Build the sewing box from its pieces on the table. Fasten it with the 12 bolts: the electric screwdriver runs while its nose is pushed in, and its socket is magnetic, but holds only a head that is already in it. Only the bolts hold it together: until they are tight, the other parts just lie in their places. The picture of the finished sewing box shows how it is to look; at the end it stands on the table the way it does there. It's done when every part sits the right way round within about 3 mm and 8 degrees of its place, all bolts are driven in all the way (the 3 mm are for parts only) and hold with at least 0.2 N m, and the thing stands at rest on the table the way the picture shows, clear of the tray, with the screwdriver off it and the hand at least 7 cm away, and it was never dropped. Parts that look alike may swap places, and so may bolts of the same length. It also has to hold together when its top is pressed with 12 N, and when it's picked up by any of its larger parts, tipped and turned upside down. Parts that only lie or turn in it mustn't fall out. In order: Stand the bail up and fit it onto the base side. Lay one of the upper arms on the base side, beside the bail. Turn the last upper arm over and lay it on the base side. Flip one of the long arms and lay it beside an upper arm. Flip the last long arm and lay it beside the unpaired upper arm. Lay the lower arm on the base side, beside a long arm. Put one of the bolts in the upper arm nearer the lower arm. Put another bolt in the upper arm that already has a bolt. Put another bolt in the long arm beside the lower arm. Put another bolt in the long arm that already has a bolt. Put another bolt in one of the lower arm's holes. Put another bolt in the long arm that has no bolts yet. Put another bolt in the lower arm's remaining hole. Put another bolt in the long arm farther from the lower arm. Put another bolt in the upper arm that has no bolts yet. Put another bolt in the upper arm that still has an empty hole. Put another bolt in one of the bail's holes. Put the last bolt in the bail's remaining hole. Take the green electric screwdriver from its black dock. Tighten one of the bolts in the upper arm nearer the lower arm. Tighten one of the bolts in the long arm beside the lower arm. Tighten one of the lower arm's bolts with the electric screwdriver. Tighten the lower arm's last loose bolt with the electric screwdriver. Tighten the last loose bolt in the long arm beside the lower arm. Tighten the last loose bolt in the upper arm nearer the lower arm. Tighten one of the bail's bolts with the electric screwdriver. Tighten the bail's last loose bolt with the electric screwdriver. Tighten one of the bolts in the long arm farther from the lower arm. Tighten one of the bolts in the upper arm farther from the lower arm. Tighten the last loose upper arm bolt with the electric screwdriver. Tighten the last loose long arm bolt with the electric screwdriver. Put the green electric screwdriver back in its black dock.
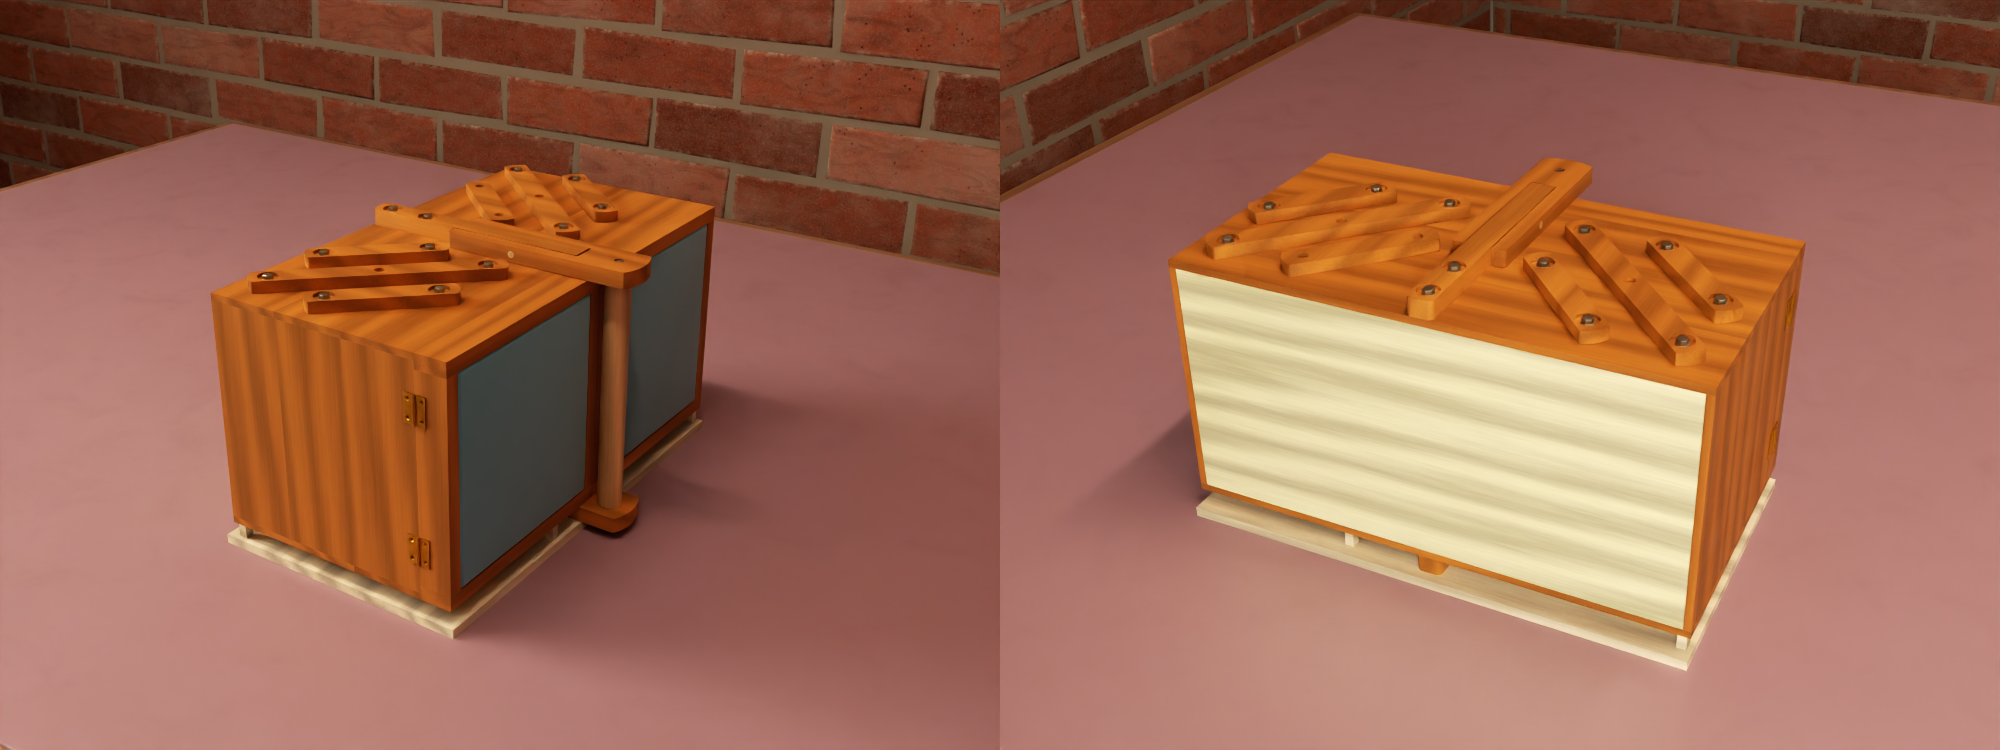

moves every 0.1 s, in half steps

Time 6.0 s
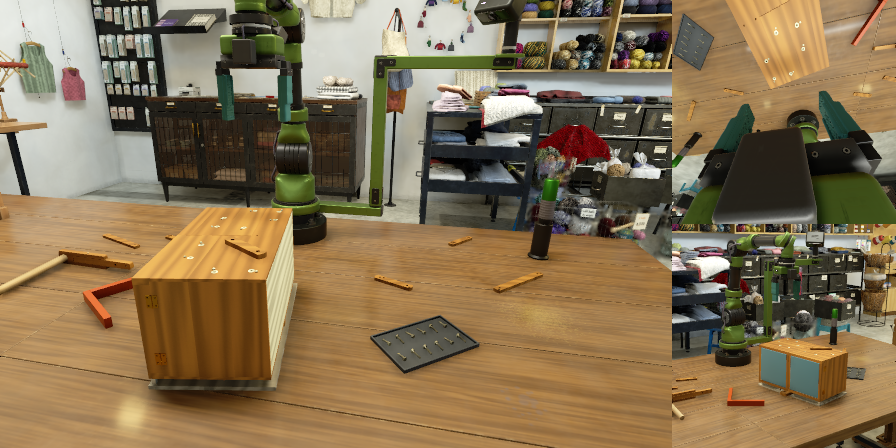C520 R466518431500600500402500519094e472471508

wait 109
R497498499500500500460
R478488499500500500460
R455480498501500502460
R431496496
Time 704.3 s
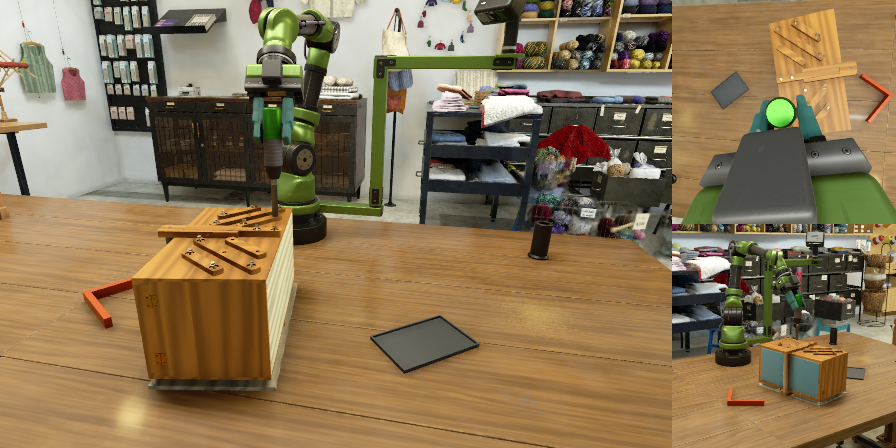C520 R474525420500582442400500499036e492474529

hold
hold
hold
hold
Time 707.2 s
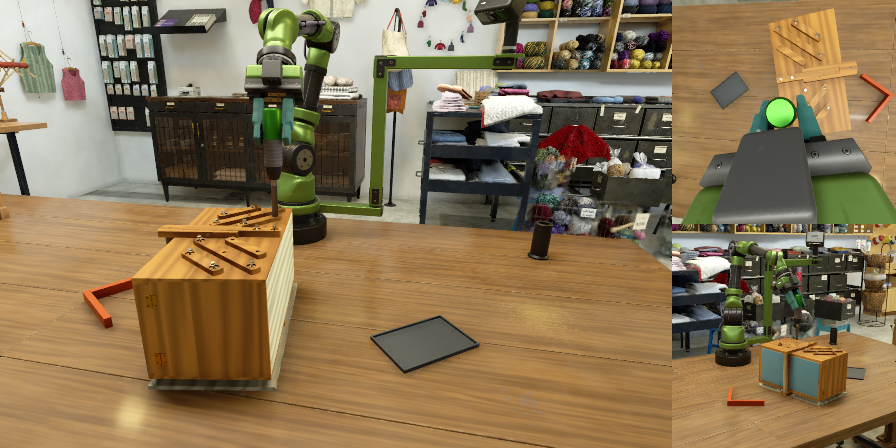C520 R474525420500582442400500499036e492474529

hold
hold
hold
hold
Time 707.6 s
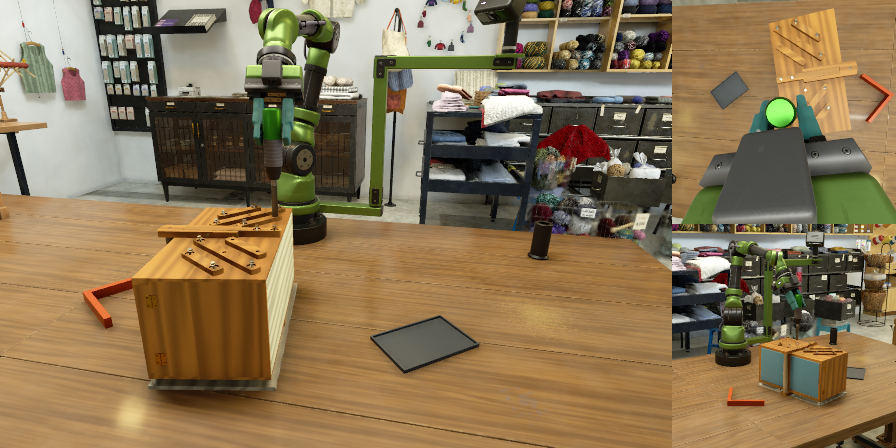C520 R474525420500582442400500499036e492474529

hold
hold
hold
hold
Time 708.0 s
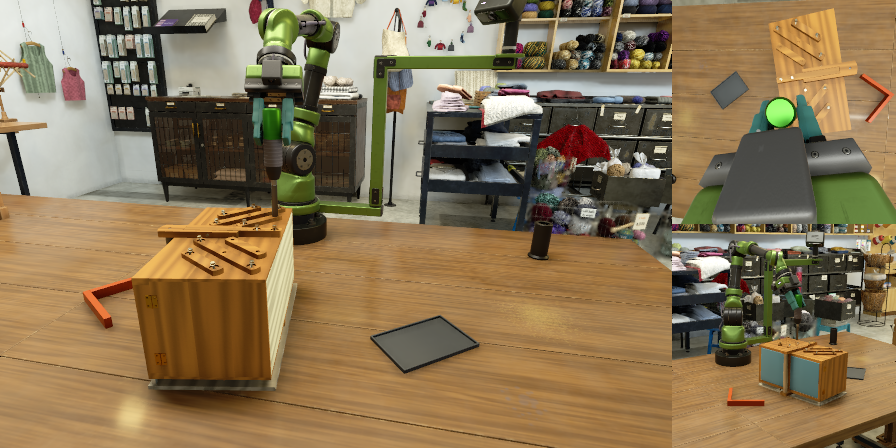C520 R474525420500582442400500499036e492474529

hold
hold
hold
hold
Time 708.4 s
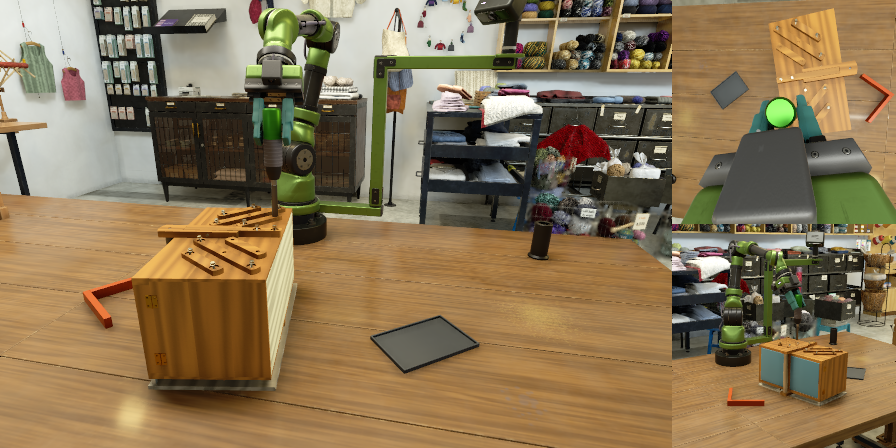C520 R474525420500582442400500499036e492474529

hold
hold
hold
hold
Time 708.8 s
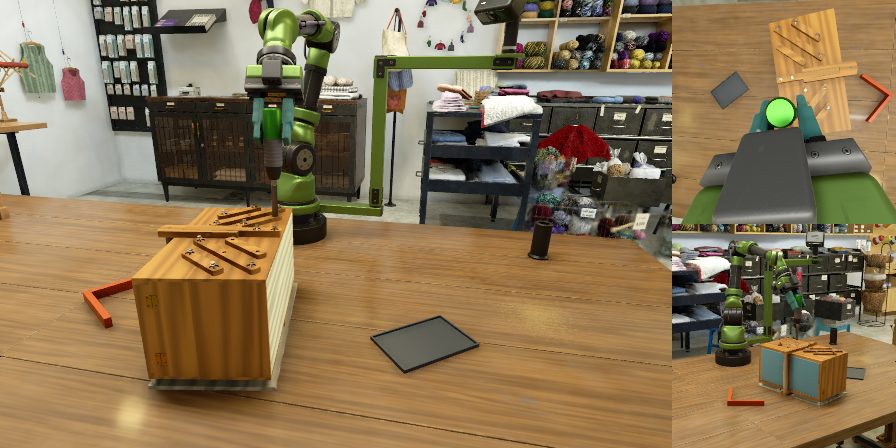C520 R474525420500582442400500499036e492474529

hold
hold
hold
hold
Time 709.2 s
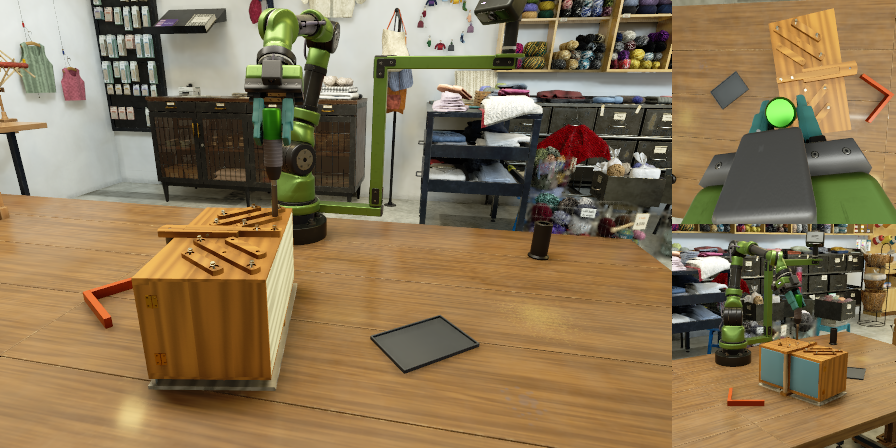C520 R474525420500582442400500499036e492474529

hold
hold
hold
hold
